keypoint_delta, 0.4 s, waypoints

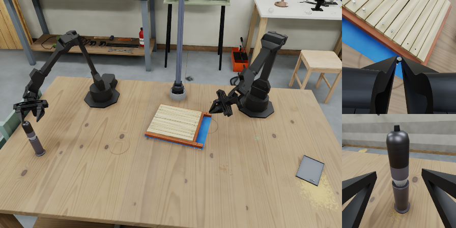R -666 840 895, 24 26 -94, -97 0 -25, 60. L 213 905 1037, -61 78 11, -18 -28 94, 6. Camera 1005, 0 66 75, 100 0 0

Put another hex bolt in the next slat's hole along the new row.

R500500500 L464524530502502490493493496
